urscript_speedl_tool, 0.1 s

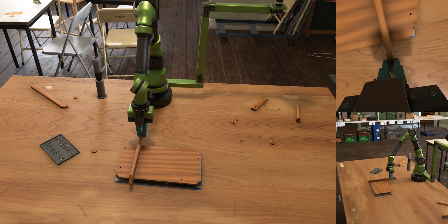R -95 778 861, 0 100 0, -99 0 10, 13. Camera 830, 1 61 79, 100 -1 0

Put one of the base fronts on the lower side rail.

speedl(in_tool([-0.001, -0.008, -0.005, -0.26, 0.03, 0.00]), a=5)
rq_move(255)
